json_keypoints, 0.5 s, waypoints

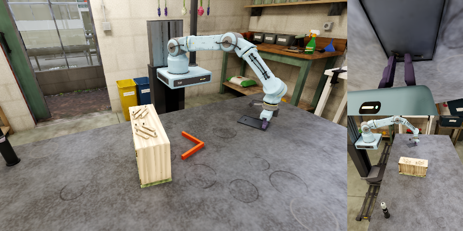R 713 185 17, 4 -7 -100, -49 87 -8, 20. Base. Camera 1268 -565 521, -81 35 -48, 41 91 -2
{"arm": {"points": [708.8, 193.3, 136.3, 723.1, 167.8, 18.2, 703.7, 202.7, 15.1]}, "base": [0.0, 0.0, 0.000]}

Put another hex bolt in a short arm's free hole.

{"arm": {"points": [708.7, 193.2, 136.1, 720.8, 171.9, 17.6, 706.0, 198.4, 15.3]}}
